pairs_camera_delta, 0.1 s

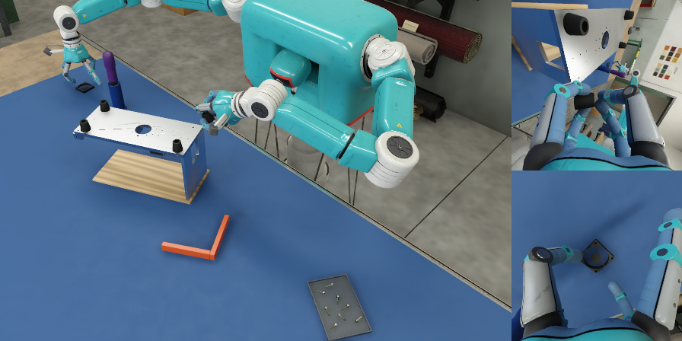R -607 -325 1667, -1 75 66, 58 -54 61, 55, tips 0 -34 115, 96 0 108, 0 34 115, -96 0 109. L -127 -145 1176, -71 3 70, -70 -4 -71, 19, tips 0 11 117, 21 0 122, 0 -21 122, -5 0 115. Base. Camera 910, 1 -75 -66

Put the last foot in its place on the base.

R: position x=+0 y=+0 z=+0 grip=+1 thumb thumb_x=+0 thumb_y=+0 thumb_z=+0 index index_x=+0 index_y=+0 index_z=+0 middle middle_x=+0 middle_y=+1 middle_z=+0 ring ring_x=-1 ring_y=+0 ring_z=-1 | L: position x=-30 y=-15 z=+18 rotation rx=-3.0 ry=-1.7 rz=+6.4 grip=-15 thumb thumb_x=+0 thumb_y=+0 thumb_z=+0 index index_x=-17 index_y=+0 index_z=-8 middle middle_x=+0 middle_y=+18 middle_z=-8 ring ring_x=+0 ring_y=+0 ring_z=+0
